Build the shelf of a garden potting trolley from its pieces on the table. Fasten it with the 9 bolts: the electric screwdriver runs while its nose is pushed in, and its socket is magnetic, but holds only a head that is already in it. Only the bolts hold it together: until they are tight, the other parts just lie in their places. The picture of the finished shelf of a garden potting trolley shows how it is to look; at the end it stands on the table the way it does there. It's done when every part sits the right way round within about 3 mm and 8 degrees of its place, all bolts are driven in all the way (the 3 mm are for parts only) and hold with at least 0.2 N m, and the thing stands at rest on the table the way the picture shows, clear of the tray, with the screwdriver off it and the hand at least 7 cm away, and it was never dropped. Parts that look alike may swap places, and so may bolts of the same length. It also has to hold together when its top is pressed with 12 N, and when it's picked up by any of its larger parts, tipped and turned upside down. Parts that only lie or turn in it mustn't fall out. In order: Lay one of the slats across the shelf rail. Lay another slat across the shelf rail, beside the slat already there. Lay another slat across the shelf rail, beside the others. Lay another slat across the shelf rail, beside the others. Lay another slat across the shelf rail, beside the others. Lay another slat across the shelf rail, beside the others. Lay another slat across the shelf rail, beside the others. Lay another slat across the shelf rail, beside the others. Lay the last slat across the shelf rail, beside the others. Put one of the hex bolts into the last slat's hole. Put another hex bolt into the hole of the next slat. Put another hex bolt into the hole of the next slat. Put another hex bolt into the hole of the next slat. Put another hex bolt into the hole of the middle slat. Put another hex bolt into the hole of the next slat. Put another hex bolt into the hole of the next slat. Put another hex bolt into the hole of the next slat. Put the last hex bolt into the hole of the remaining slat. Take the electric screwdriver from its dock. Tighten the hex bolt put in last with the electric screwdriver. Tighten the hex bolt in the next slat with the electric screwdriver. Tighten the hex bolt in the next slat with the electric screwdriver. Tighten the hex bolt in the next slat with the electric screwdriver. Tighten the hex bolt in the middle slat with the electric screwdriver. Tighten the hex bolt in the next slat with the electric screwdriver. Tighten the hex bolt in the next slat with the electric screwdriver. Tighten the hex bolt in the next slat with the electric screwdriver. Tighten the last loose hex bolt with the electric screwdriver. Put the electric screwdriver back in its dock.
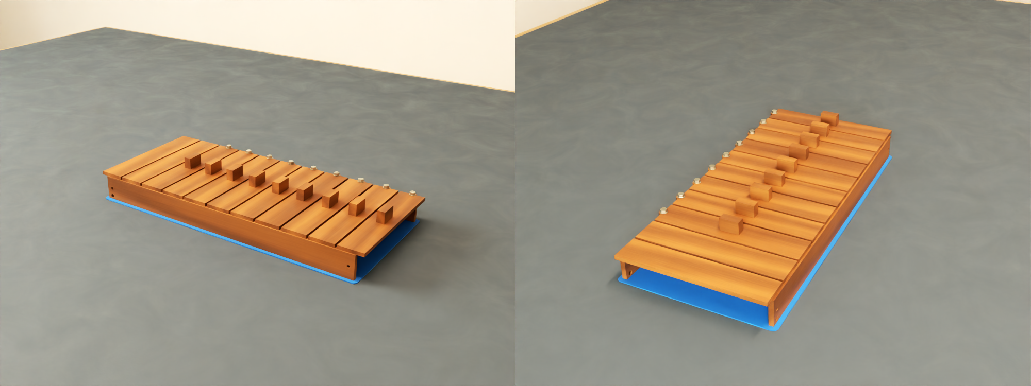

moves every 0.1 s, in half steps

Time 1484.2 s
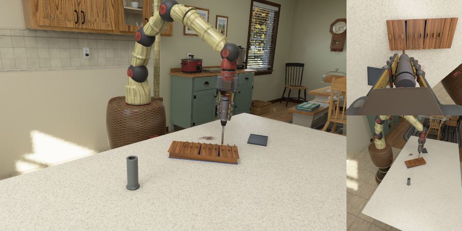C516 R564576521499600502401499517032e497456582

hold
hold
hold
R496506500
hold
